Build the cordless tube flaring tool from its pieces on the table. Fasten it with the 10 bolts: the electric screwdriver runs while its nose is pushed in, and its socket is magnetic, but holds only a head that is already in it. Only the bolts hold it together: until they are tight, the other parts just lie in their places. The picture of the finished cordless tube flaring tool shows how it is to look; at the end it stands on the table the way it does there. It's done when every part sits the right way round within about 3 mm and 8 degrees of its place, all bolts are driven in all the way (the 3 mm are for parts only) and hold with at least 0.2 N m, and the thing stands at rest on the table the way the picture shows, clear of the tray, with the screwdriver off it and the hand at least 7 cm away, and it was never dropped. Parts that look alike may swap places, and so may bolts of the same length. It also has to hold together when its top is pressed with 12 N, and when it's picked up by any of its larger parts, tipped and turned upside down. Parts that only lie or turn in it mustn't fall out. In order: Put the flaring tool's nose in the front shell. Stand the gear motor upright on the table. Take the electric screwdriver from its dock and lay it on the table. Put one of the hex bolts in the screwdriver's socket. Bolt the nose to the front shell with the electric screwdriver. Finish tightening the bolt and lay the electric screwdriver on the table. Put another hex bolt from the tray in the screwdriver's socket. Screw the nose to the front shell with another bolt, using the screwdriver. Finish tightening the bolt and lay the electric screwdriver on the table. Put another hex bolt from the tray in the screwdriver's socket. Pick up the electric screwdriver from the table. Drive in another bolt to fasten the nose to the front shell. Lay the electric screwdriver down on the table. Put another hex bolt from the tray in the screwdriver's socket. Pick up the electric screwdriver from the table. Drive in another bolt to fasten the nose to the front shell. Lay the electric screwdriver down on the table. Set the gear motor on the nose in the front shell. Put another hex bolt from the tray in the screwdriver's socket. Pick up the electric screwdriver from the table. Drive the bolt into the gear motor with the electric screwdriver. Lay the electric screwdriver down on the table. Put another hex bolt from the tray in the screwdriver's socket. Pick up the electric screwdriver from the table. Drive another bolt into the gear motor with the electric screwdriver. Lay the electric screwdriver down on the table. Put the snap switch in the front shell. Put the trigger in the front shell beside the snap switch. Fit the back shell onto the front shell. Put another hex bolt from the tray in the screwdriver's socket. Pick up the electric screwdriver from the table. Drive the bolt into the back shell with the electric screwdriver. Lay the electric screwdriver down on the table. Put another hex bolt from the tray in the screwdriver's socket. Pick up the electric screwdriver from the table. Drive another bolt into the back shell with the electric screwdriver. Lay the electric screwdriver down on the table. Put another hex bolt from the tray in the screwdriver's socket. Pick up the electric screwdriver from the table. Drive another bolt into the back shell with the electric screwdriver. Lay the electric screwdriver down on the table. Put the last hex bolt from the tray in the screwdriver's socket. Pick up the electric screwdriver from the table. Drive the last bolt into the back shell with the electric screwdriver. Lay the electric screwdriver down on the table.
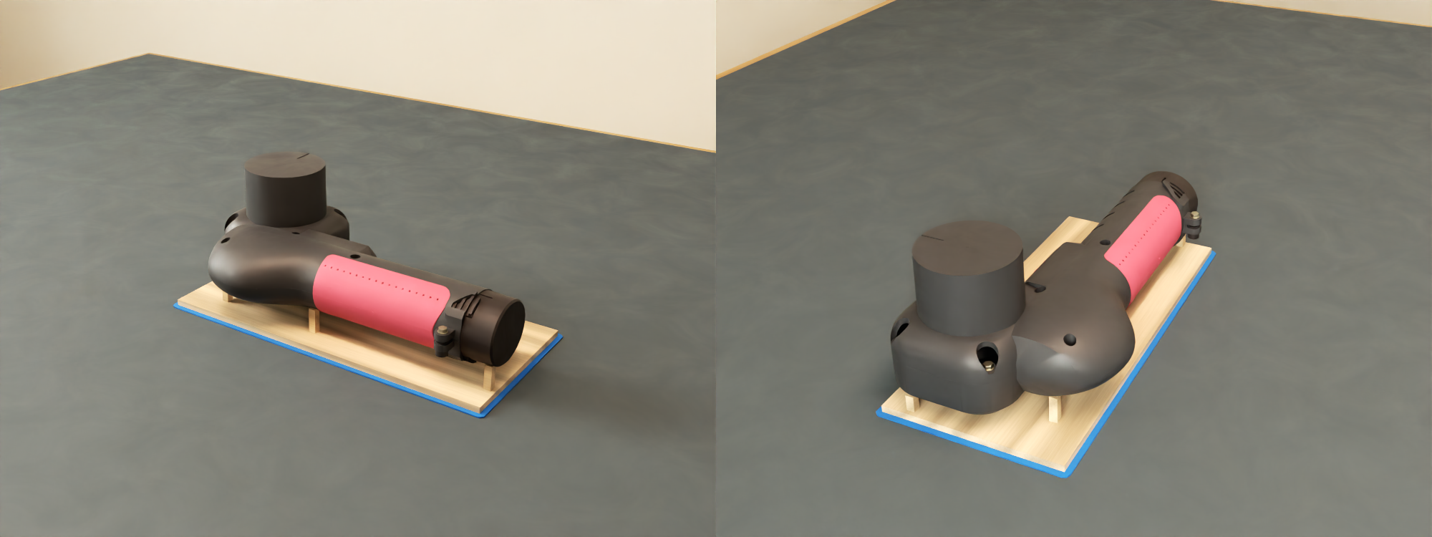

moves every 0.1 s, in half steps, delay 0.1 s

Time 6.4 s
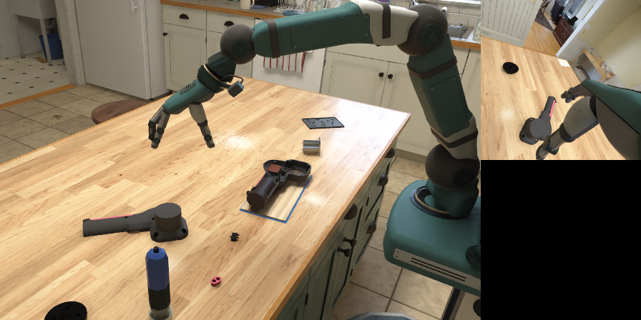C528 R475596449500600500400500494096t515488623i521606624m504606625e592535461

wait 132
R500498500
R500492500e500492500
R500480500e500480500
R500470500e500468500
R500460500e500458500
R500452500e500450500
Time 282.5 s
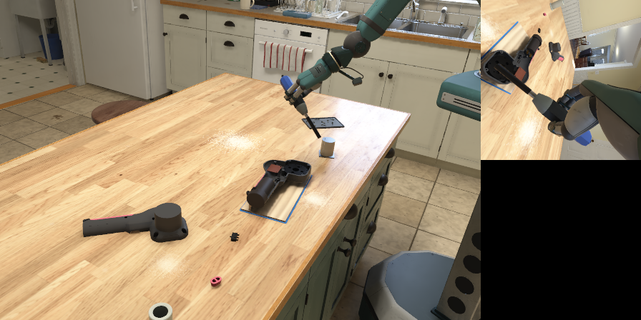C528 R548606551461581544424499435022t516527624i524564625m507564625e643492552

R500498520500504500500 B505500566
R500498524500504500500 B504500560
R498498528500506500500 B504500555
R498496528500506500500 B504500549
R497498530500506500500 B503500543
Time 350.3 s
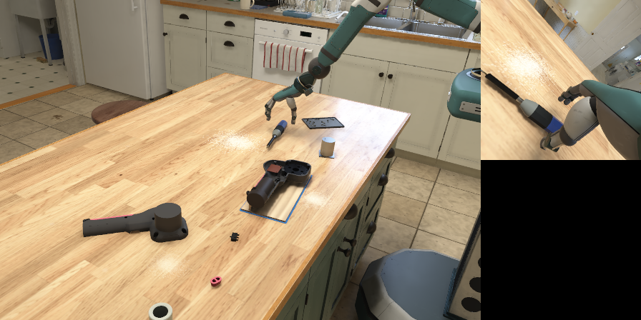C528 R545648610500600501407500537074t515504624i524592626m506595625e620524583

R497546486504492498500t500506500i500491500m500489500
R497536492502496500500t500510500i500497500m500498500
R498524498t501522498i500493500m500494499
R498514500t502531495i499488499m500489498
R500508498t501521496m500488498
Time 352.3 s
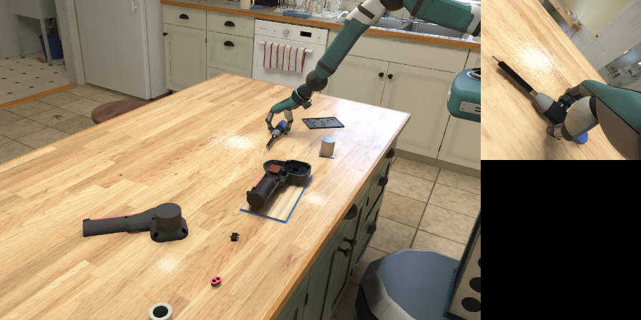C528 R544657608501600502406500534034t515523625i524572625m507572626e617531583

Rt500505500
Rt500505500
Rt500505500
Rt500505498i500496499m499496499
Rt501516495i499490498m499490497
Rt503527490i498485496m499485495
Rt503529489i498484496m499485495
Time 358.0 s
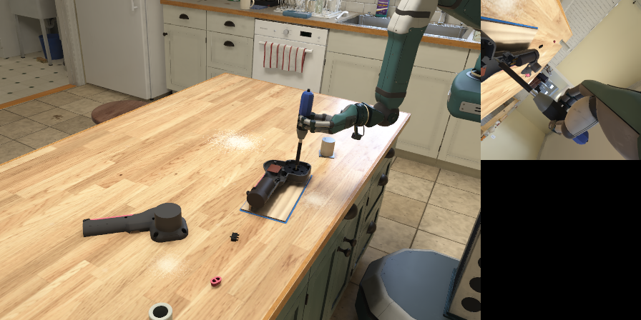C528 R551607517406498534466500406026t515529624i524570625m506570625e621516530

hold
hold
hold
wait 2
R500510502500500498500
R498524502500500496500
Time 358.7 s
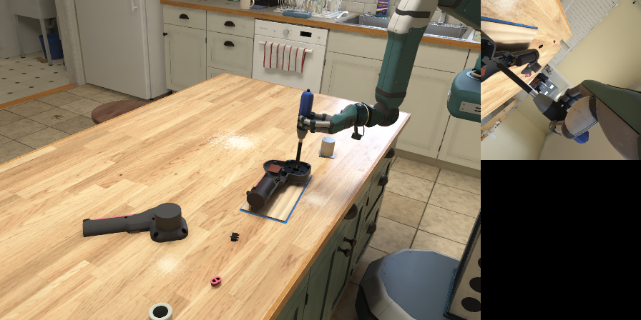C528 R551607517406498534466500406026t514529624i524570625m506571625e621516530

R498526502500500496500t502528489m500485494
hold
R502502500
hold
hold
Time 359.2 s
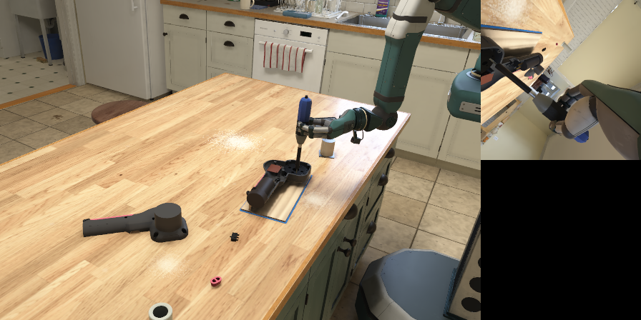C528 R551611517406499534466501406026t515529624i524570625m507571625e620519530

hold
hold
hold
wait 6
Rt503528489m498485494
hold
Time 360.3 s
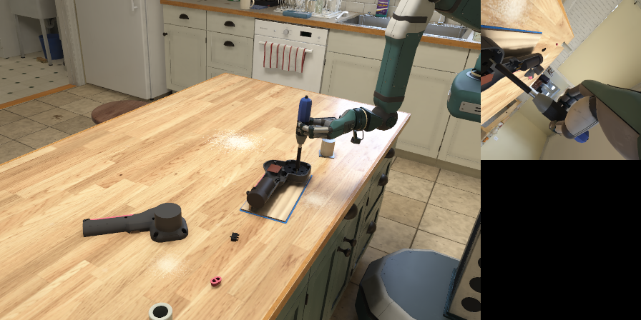C528 R551611517406500534466501406026t515529624i524570625m507571625e620519530

R498498498
R497496492500498500500t502528489
R497494490
hold
Rt501528489
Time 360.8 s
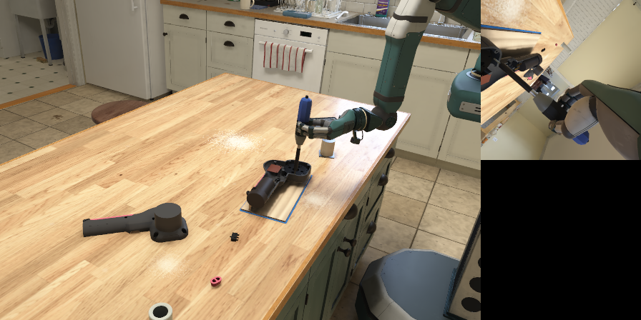C528 R550611516406500533467501406026t516529624i523570625m506570625e620519529

hold
hold
hold
hold
hold
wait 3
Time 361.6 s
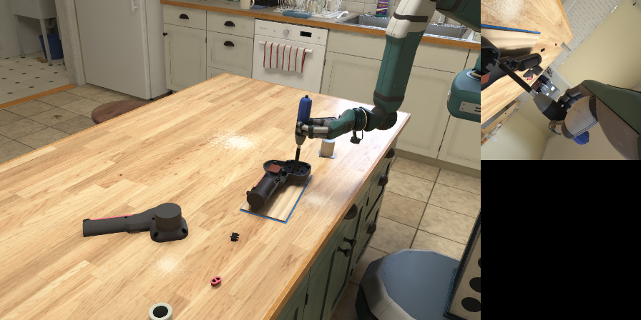C528 R550611516406500533467501406026t516529624i523570625m506570625e620519529

hold
Rm500486495
Rt500528489
R506500505
R513502509
R511504509
R506506505500500500500
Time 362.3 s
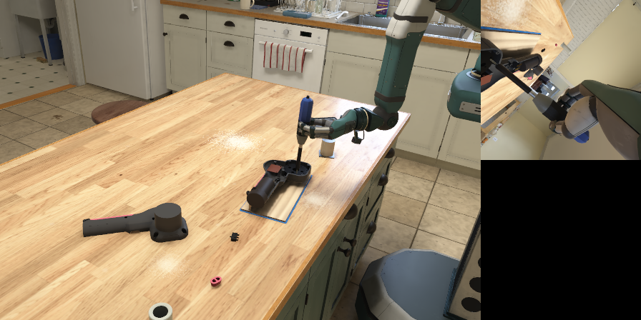C528 R552611517406500533467501406026t514529624i524570625m507571625e620519530

R502508502t502528489
R502508500
hold
hold
R500504502
hold
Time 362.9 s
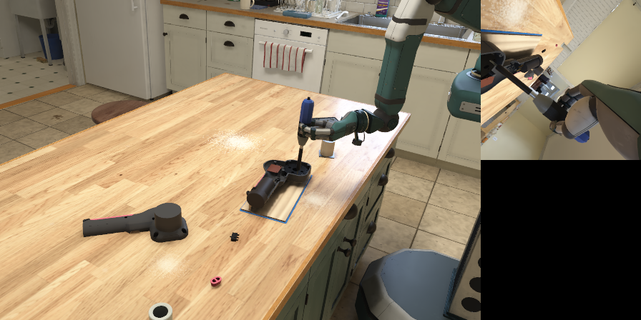C528 R552612517406499533467501406026t514530624i523570625m507571625e619520529

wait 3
Rt504527489
hold
R502502500
R502496500
R502492500
R500492500
R500492500
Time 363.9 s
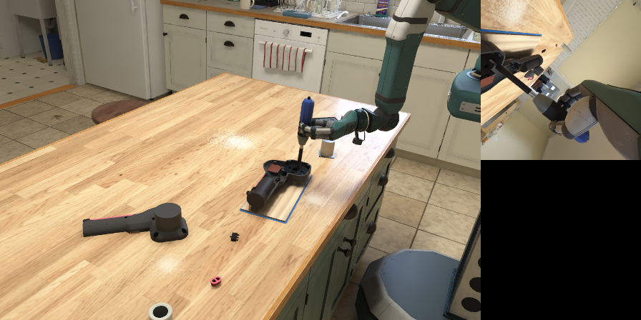C528 R552612517406500533467501406026t515529624i524570625m507571625e620519530

R500494500i498484495
hold
hold
hold
hold
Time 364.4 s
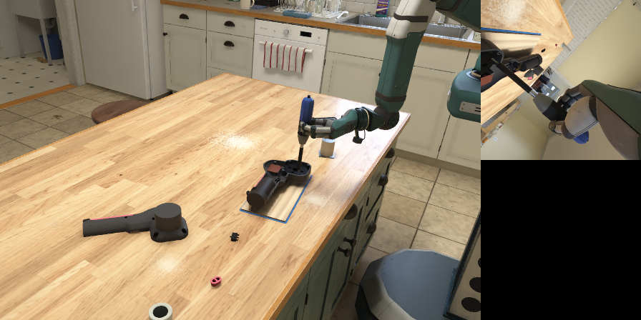C528 R552611517406500533467501406026t515529624i524570625m507570625e620518530

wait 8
R498498500
R494498497
R490498497
hold
hold
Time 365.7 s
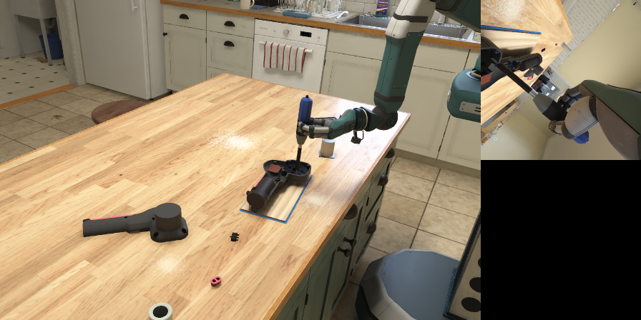C528 R550611517406500533467501406026t515529624i524570625m507570625e620519530

hold
hold
hold
hold
hold
hold
